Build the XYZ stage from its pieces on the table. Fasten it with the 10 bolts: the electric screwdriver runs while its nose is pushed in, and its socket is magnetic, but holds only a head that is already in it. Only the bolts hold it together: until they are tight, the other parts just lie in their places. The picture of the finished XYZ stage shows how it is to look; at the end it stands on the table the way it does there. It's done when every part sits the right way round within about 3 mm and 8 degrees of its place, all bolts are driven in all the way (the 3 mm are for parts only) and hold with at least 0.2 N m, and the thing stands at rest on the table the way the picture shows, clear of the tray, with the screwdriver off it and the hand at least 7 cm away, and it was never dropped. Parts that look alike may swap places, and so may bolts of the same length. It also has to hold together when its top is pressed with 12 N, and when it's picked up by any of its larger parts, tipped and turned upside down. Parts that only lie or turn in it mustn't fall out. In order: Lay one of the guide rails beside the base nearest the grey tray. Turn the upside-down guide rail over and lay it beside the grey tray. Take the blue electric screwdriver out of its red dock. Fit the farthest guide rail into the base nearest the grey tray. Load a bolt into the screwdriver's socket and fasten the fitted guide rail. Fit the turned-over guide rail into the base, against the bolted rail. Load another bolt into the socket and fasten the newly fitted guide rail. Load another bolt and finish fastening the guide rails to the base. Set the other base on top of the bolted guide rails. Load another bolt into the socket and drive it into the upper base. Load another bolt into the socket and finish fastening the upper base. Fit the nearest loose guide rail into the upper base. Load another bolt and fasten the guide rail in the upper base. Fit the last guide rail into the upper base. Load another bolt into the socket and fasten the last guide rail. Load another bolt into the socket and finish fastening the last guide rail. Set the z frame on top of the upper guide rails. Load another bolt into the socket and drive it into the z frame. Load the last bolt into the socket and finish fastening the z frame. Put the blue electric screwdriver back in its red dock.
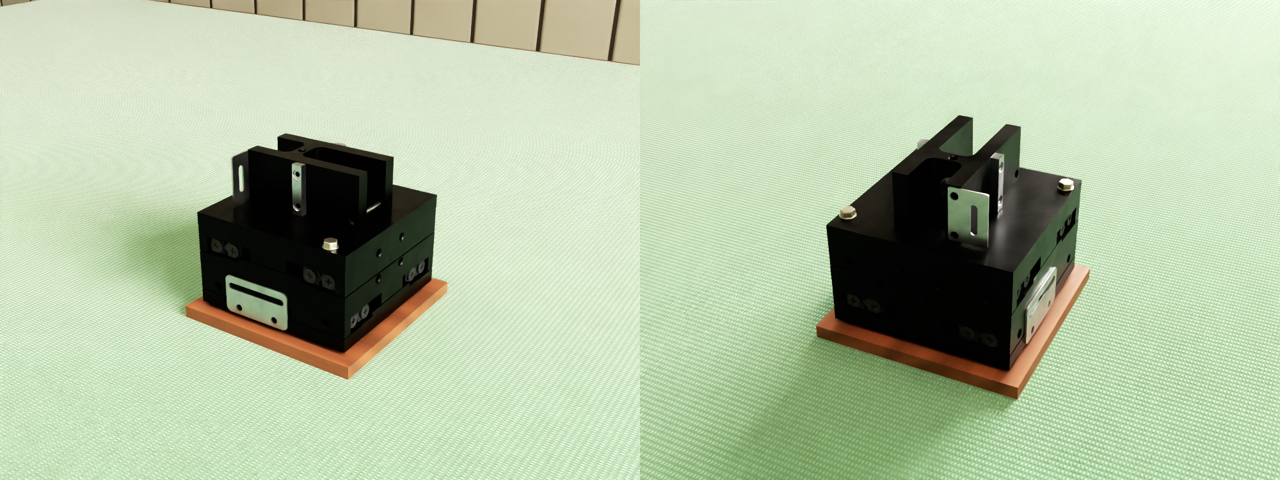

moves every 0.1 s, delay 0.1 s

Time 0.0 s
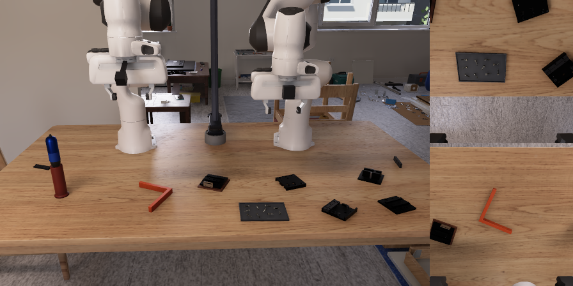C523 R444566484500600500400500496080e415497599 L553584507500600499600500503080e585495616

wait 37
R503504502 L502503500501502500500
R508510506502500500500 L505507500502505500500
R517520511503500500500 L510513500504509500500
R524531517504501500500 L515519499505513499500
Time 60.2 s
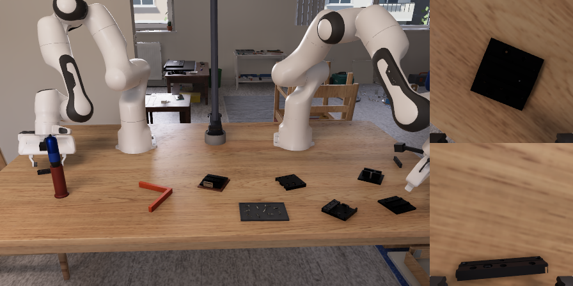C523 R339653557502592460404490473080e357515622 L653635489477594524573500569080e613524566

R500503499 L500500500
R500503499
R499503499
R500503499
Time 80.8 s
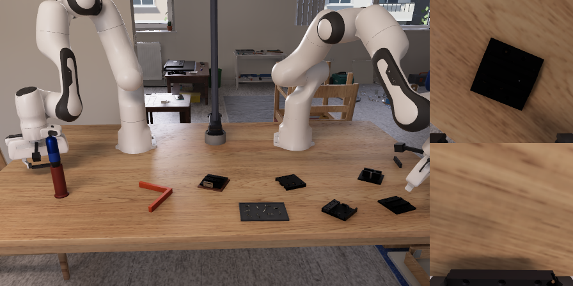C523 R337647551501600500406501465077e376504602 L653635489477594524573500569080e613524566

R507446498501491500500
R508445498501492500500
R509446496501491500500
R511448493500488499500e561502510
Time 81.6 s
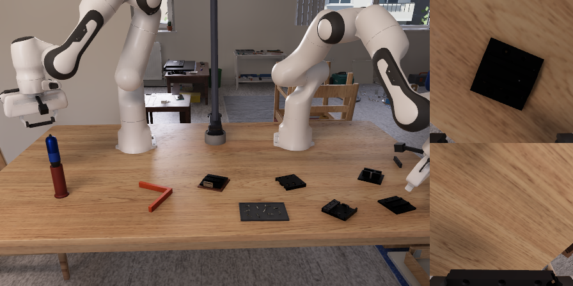C523 R347604546500600500425500433077e430497610 L653635489477594524573500569080e613524566

R539475480501466499500e521506521
R543480480500466499500
R545483481500466499500
R548486483500466499500e511506524
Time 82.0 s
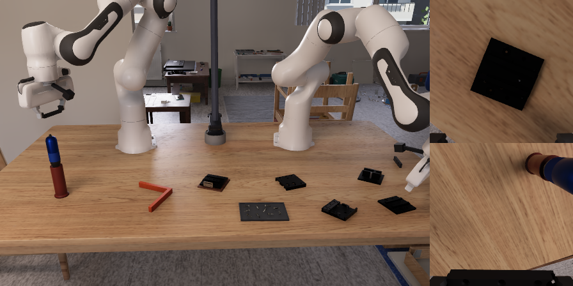C523 R363593538500600501467501406077e440500620 L653635489477594524573500569080e613525566

R552489485500468499500
R554492488500470499500
R554494490500471499500e504506525
R555495492500471499500
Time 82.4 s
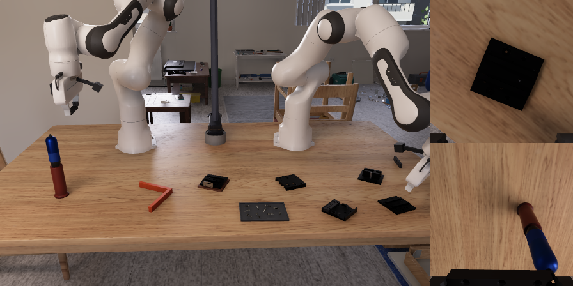C523 R385588532500600501514501401077e444503630 L653635489477594524573500569080e613525566

R555495494500472499500
R555496496500473499500e497504521
R555497497500474499500
R554497500500474500500
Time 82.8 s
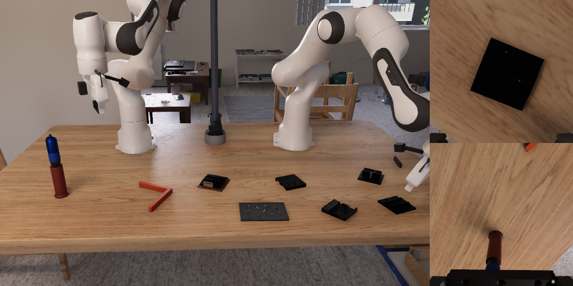C523 R408587530500600501553501415077e444505640 L653635489477594524573500569080e613524566

R554498504500475499500e492503517
R555499506500475499500
R555499508500474499500
R554498510500473499500e488501512
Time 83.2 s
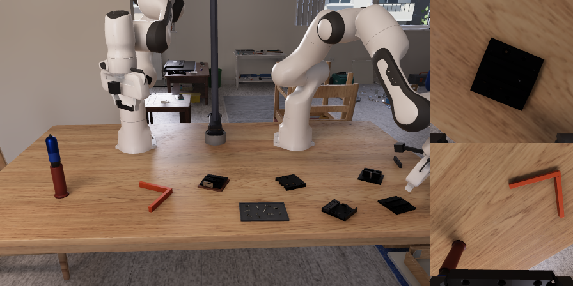C523 R431586531499600501581502441077e441506647 L653635489477594524573500569080e613525566

R553499512500473499500
R554501516500473500500e488500509
R554502519500473500500
R553503521500471499500e487498504
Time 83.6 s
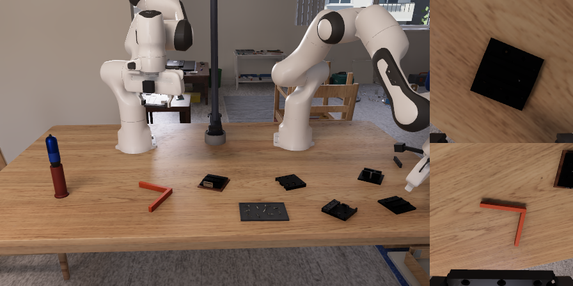C523 R454586537498600501598502478077e436506652 L653635489477594524573500569080e613524566

R551505521501470499500
R549505522500469499500
R548506524500467499500e489495495
R545508525500466499500
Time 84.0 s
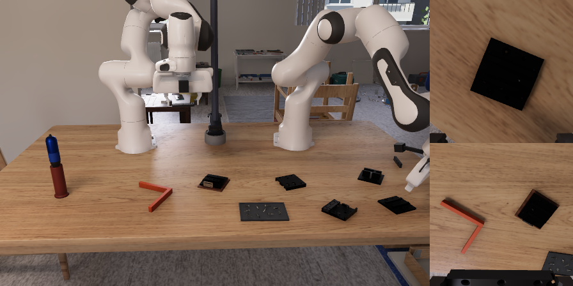C523 R475588546498600500597502523077e430505652 L653635489477594524573500569080e613524566

R542510525500466500500
R539514524500466500500e493492485
R536517523500466499500
R532522523501466499500
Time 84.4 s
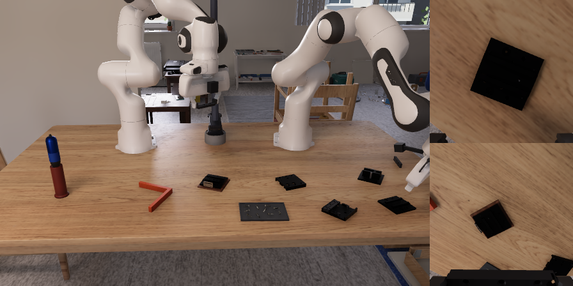C523 R494593557498600499573502568077e427502648 L653635489478594524573500569080e613524566

R529526522500466499500e492487462
R523533518500470499500
R517542514500475500500
R511548510500482500500
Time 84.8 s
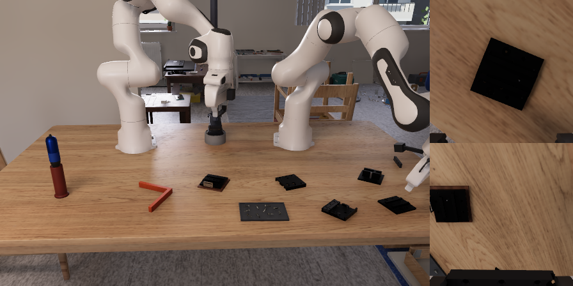C523 R506604566499600499532502595077e425497634 L653635489478594524573500568080e613524566

R506552507500488499500
R505553505500491498500e507508419
R505553504501491498500
R505555505501491499500
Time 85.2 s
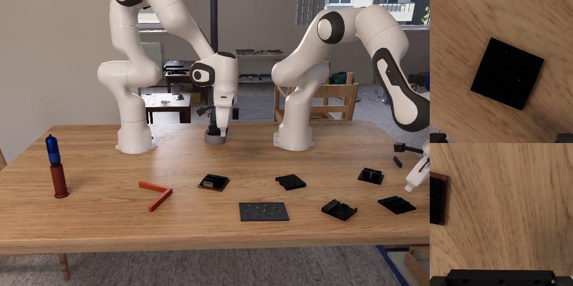C523 R510625569499600498511502599077e429498606 L653635489478594524573500569080e613524566

R505555505501492499500
R503549505500494499500
R502540504500496499500
R501528502
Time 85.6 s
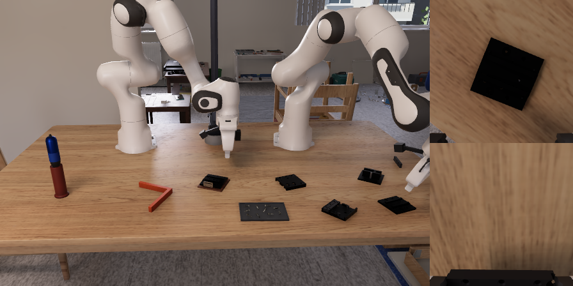C523 R512647572499600499499501600077e438510580 L653635489478594524573500569080e613524566

R499518500e513510494
R499508499499500500500
R499503499
hold
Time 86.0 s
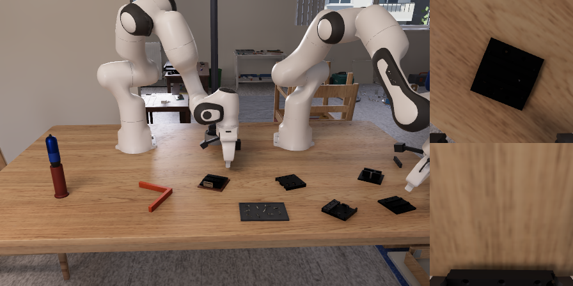C523 R512656572500600499496501600077e444515576 L653635489477594524573500569080e613524566

hold
R500500500
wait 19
R500501500
R500502500
R500503500
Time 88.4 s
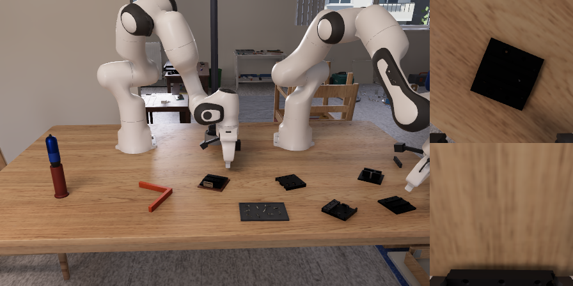C523 R512656572500600498497502600077e444515576 L653635489477594524573500569080e613524566

R500504500
hold
R500502501
R501502500
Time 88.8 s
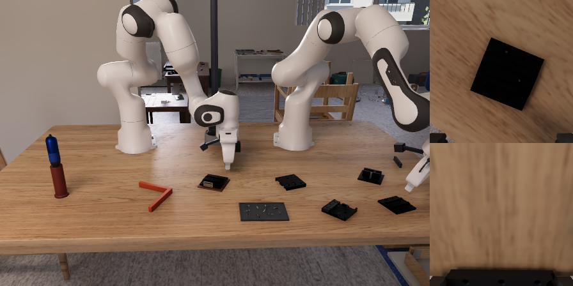C523 R512658572499600498497501600077e445516575 L653635489477594524573500569080e613524566

R500502500
R500501500
R500501500
R500502500
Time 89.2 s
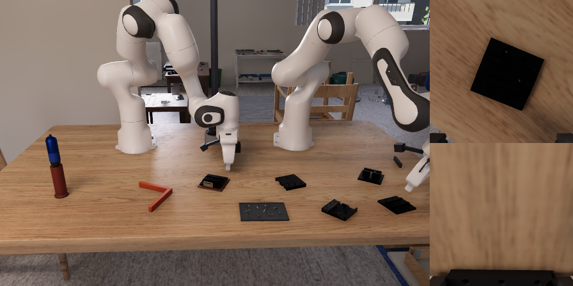C523 R512658572500600498497502600077e446517575 L653635489477594524573500569080e613524566

R500502501
R500500500
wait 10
R501500501500500500514
hold
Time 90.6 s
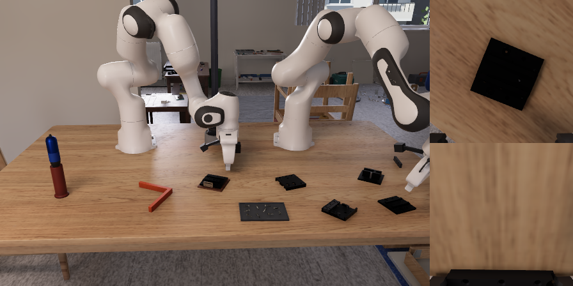C523 R512659572500600499497501600077e446517575 L653635489477594524573500569080e613524566

R500500500
hold
R500500500501500500500
R500499500503500500500
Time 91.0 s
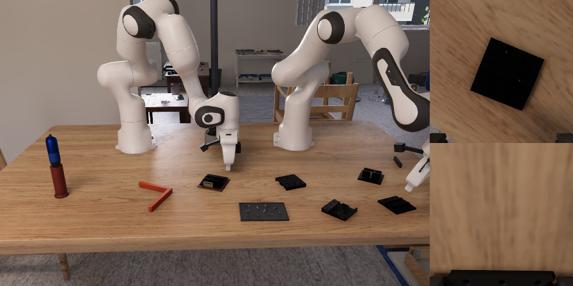C523 R512659572500600499496501600080e446517575 L653635489477594524573500569080e613524566

R500499499505500500500
R500499499506500500500
R500499500506500500500
R500498500505500500500
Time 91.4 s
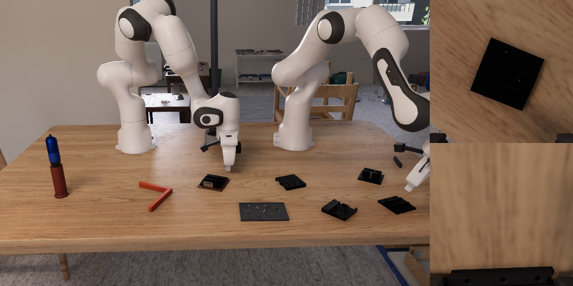C523 R512658572499600506496494600080e443518571 L653635489477594524573500569080e613524566

R500498499503500500500
hold
R500500500
hold
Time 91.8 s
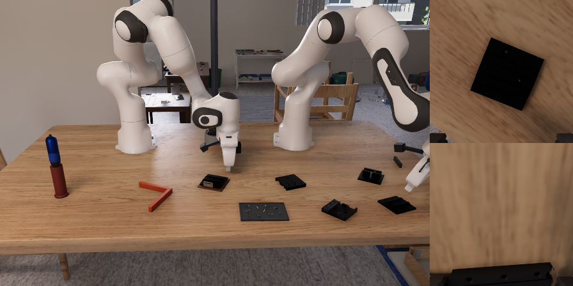C523 R512658572499600510496490599080e441519569 L653635489477594524573500569080e613524566

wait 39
R500499499 L496500501499503499460
R500497498 L489501502498508498460
R500493496 L478503502496516498460
R499489495 L468506503494525496500
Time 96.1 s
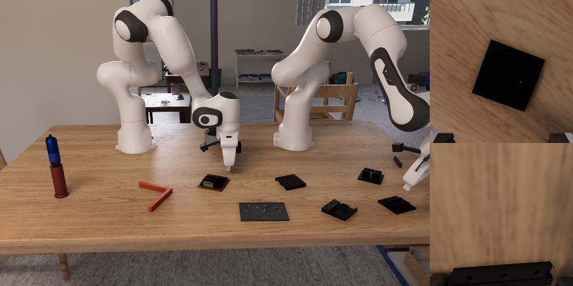C523 R512657572499600510496490599080e441518569 L651635490480595524576500564062e612523567

R499489494 L460507503492531496500
R500491495 L455508504492533497500
R500494497 L455509506492533498500
L453508505492534499500
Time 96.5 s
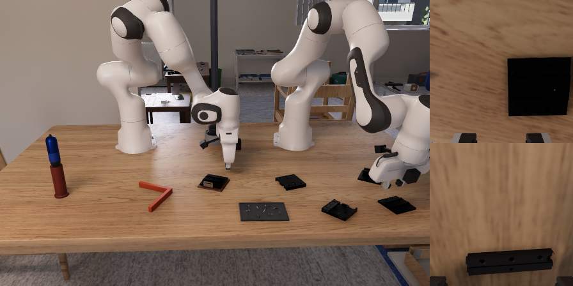C523 R512653569499600510496490599080e437516570 L635638491494598520596500527036e605517571

L455508504493534499500
L454508502494533500500
L454508501494533502500
L455508501494533503500
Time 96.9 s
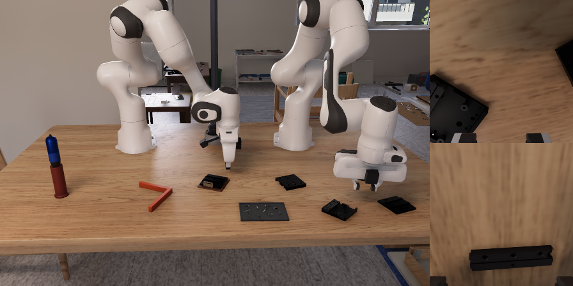C523 R512652569499600510496490599080e437516570 L615642492503599510597499476036e599513574

L459511503494531504500
L465513503495526504500
L477516503497517503500
L488517502499508501500
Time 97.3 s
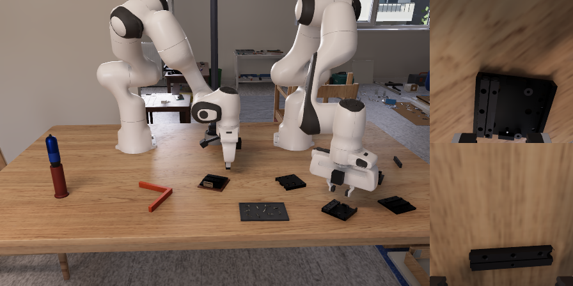C523 R512652569499600510496490599080e437516570 L597646493501600500576499435036e597513574

L496514502
L499507501
L501502500499500501500
hold
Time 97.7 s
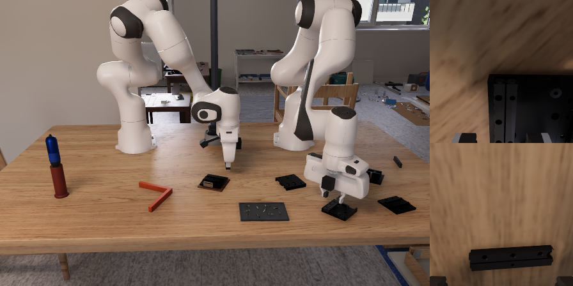C523 R512652569499600510496490599080e437516570 L594652494501600499571499429036e597515571

hold
hold
L500500500
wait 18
L500501499
L500503499
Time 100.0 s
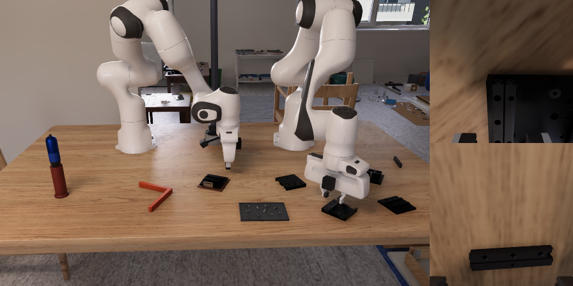C523 R512652569499600510496490599080e437516570 L594652494500600499571499429036e597515571

L500504500
L499505500
L499506500
L499506500
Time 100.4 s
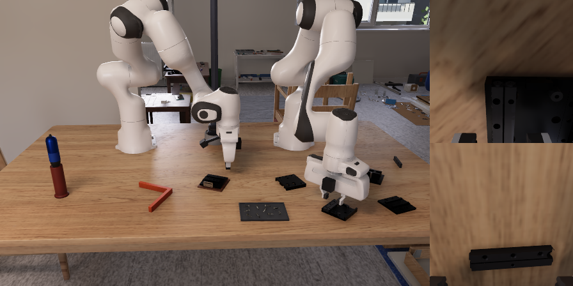C523 R512652569499600510496490599080e437516570 L594653494500600499571499429036e597516570

L500504500
L500504500
L500504500
L500504500
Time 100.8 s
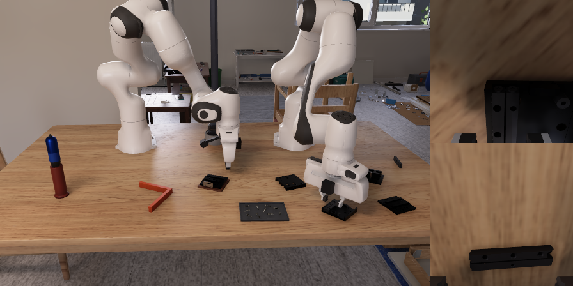C523 R512652569499600510496490599080e437516570 L594655494500600499571499429036e597518568

L501503500
L501503500
L500502500
hold
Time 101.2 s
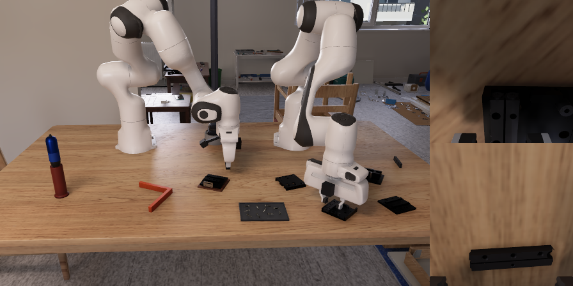C523 R512652569499600510496490599080e437516570 L594657494500600499571499429036e597519567

L500501500
hold
L500501500
hold
